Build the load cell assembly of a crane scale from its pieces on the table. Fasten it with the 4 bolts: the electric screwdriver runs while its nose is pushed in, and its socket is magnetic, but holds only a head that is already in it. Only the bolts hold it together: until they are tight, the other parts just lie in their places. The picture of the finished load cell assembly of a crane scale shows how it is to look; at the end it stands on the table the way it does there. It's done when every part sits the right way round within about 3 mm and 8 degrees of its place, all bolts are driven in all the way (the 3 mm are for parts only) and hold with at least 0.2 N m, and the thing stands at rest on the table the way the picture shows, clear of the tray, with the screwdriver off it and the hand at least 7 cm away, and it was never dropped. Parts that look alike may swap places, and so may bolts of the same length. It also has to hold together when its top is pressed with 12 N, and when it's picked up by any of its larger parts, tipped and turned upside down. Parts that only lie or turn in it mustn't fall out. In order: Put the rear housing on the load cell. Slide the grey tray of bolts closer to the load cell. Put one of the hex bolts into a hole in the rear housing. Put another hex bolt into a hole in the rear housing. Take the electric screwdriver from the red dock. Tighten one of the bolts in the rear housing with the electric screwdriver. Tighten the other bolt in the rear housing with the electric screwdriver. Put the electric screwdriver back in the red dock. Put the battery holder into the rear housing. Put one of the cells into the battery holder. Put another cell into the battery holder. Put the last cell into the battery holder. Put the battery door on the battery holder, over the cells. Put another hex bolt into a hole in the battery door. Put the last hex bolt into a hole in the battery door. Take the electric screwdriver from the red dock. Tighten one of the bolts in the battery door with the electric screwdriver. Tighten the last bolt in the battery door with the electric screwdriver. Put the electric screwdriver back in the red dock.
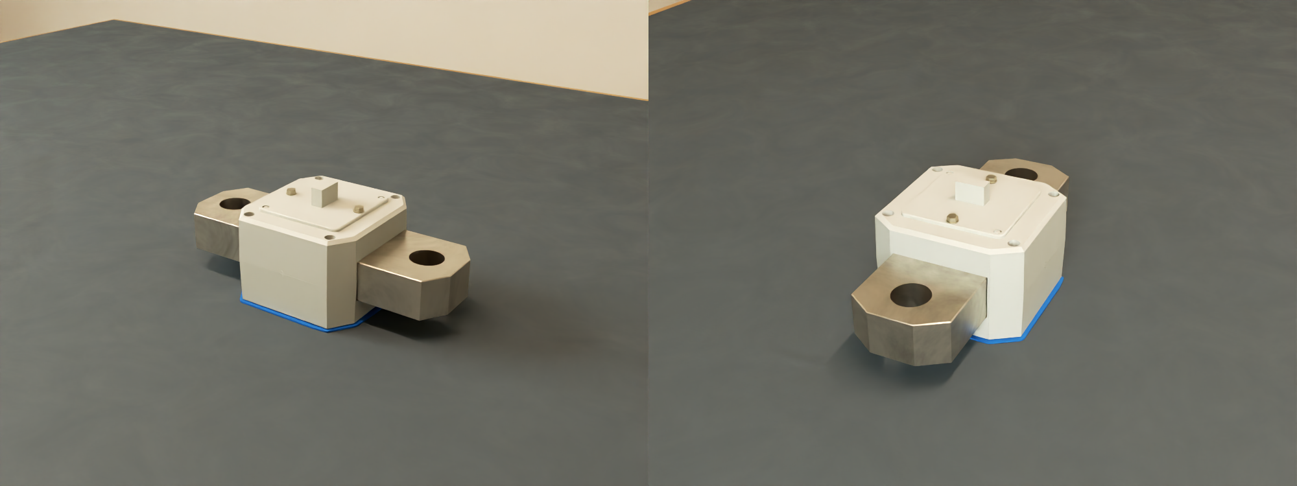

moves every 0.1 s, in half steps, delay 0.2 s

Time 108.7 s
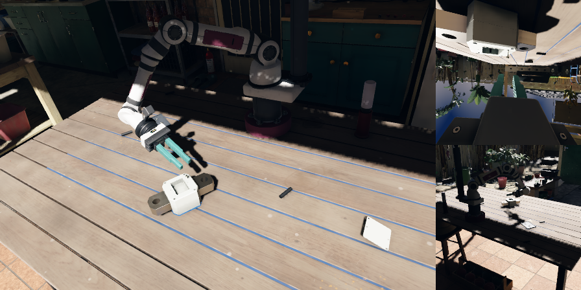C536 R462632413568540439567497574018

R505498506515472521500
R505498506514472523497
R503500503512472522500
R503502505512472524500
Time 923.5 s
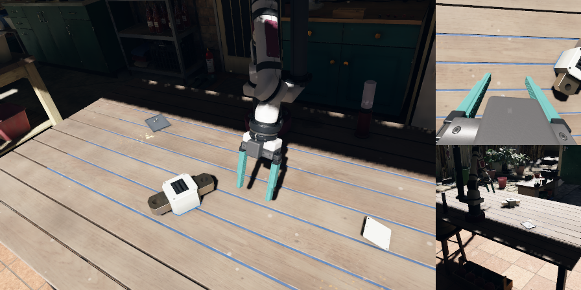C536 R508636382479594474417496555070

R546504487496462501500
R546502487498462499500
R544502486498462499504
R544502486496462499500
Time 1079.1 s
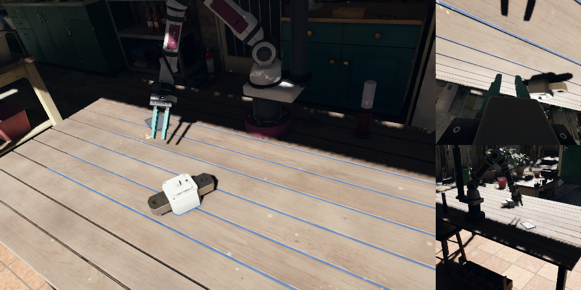C536 R430641465473577443594508466025

R477508556518532489500
R477506556516532488500
R478504554516532488500
R480502552514530488500
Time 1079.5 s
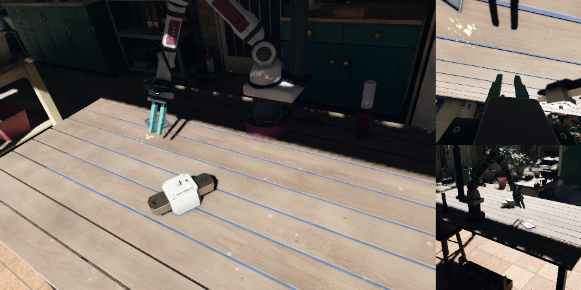C536 R426642477468586460584506446024

R480502552514528488504
R482504553512528487500
R485506552512526487500
R485508550510526486500
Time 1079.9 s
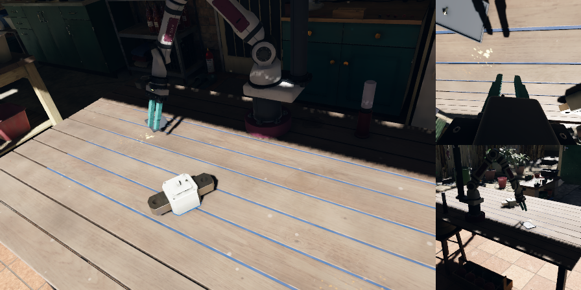C536 R422643488470592475572505430024

R485508550510528486497
R484508554509528484500
R483506557509528484500
R484508560509530484500
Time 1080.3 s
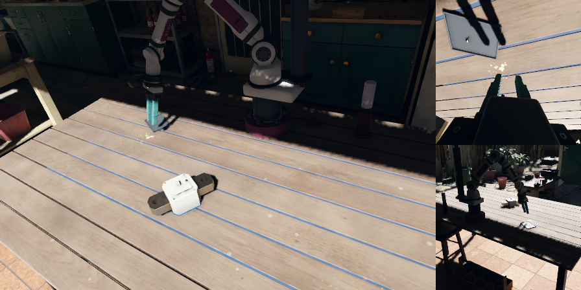C536 R419645499476596487557503418026

R486510561508532481500
R485512558506532481500
R483512557506532481500
R484518554505530483504
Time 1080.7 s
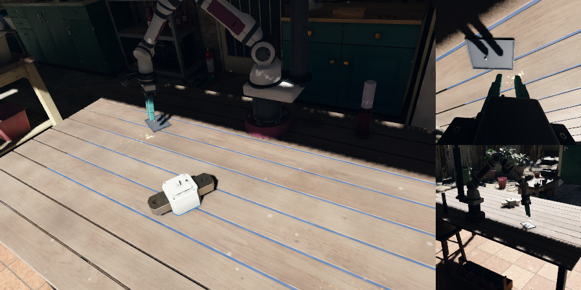C536 R415646512487599496538501407025

R488524548505526485500
R492526535503518489500
R496526520502510494500
R498520508501504498497
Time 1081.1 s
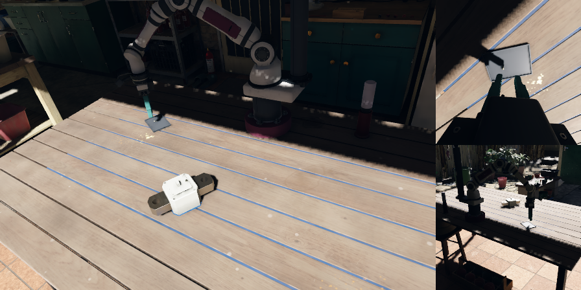C536 R412650523499600500518500402029

R499510502
hold
hold
hold
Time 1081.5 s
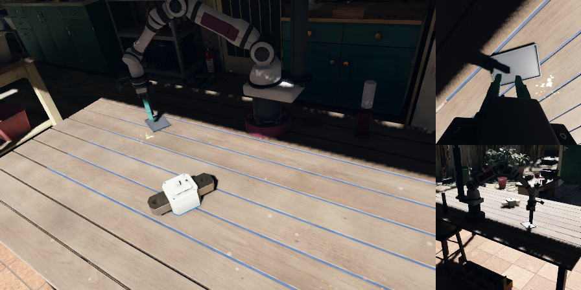C536 R412654524501600500515500401026

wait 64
R500506500500502500492
R500520500
R501530498500504500500
R501528498500502500492
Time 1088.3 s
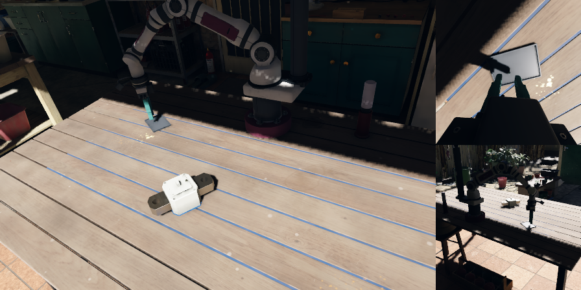C536 R412655524501600501515500401026

R500520500500500500494
hold
R500504500
R500502500500500500495
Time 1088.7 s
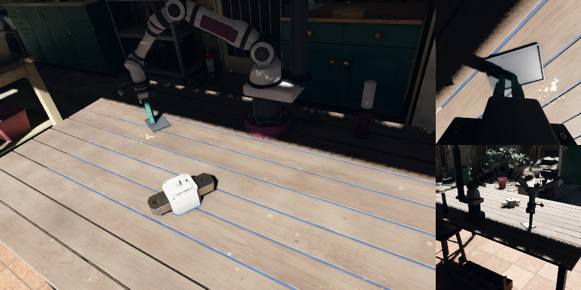C536 R412660524501600500514500401012

hold
R500502500500500500497
hold
R500500500
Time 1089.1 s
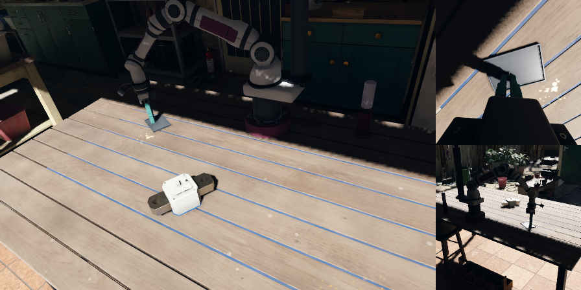C536 R412660524501600500514500401006

R500490500
R499476502
R499470502
R500472500
R501484498
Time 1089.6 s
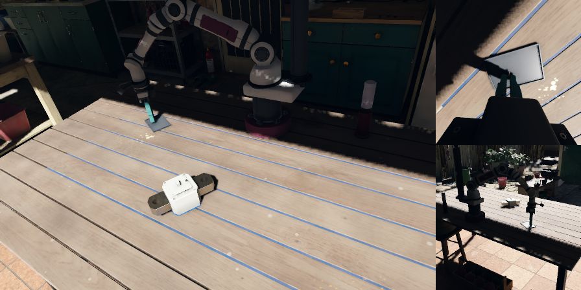C536 R412657524501600501514500401006

hold
R500498500
hold
hold
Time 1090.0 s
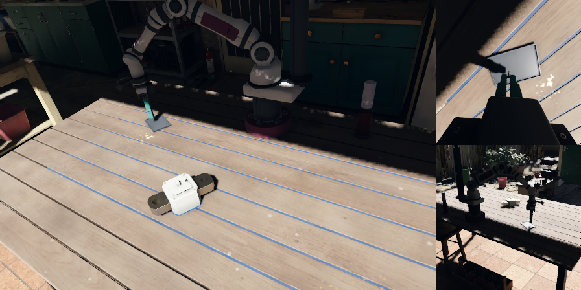C536 R412654524501600500514500401006

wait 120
R501500496499500502500
R506496481500494506500
R509492463498486512500
R512490453497480516500
R513488450495478515500
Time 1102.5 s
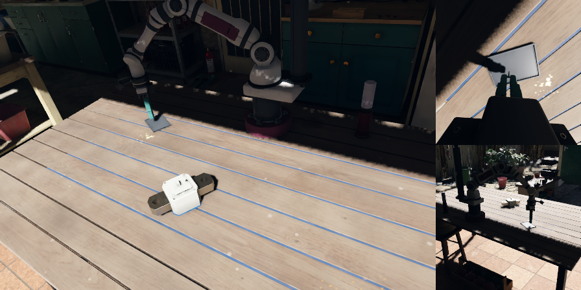C536 R413653522498600500517501401006

R512486445495476517500
R511484441493474517500
R512484439493474517500
R513486437490474518500
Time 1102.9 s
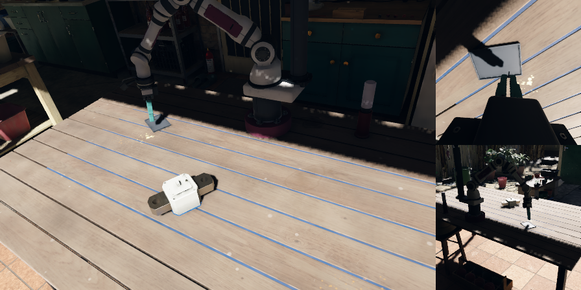C536 R415650510485599496533501406006

R512488439491476516500
R513490443490478514500
R512490447490478514500
R513490450490478514500
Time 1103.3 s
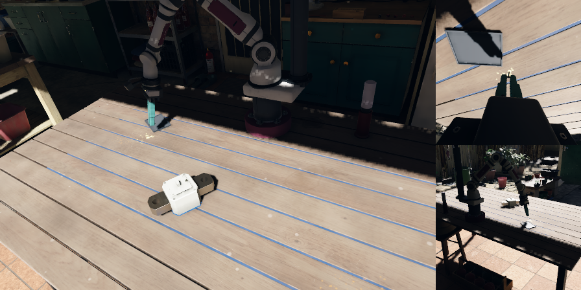C536 R418648498475596488549502413006

R514490446488478513500
R513490443488478513500
R513490443488478513500
R515490442485476514500
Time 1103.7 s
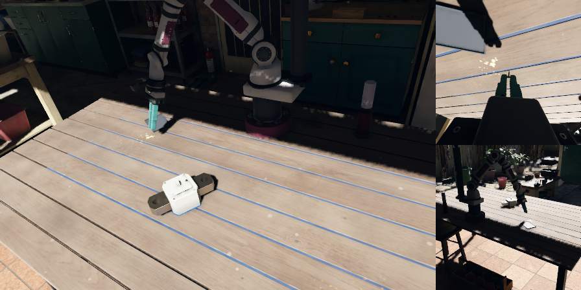C536 R421645486468592476562501421006

R515488436483474514500
R516486432483474514500
R517488428481472513500
R518490426479470515500
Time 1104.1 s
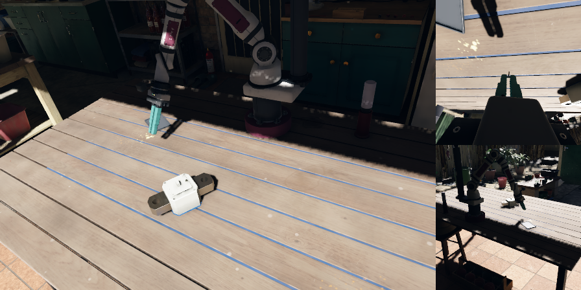C536 R424643474464585462574501433006

R520488425479468515500
R522486425478468512500
R524486421476468512500
R524488421474468511500
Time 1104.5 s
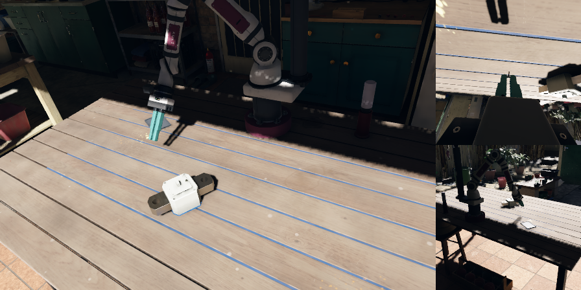C536 R428641459466576444586502450006

R525490422474468509500
R525490422475468507500
R527488425474468505500
R527488425474468505500
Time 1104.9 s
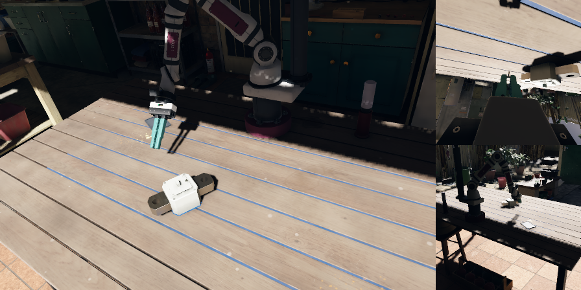C536 R433638443475563426595502470006

R524490426474468503500
R524492428472468502500
R527490431473468500500
R529490431473468498500
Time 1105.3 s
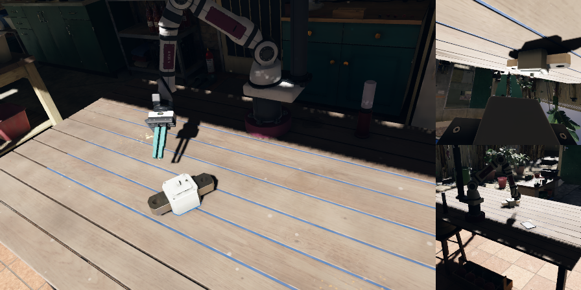C536 R438636427492549413600502492006

R531494430473468498500
R533500431474470496500
R531508438476472495500
R525516451480476496500
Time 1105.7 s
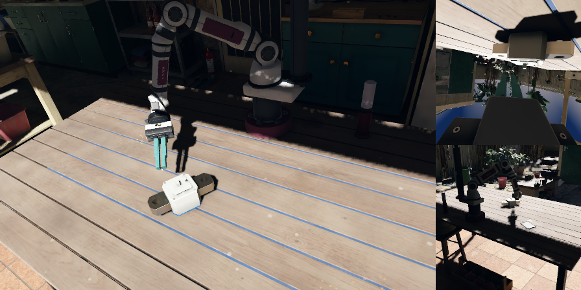C536 R444635412513532406599502514006

R516522469487484496500
R509522484492492498500
R504514493
hold
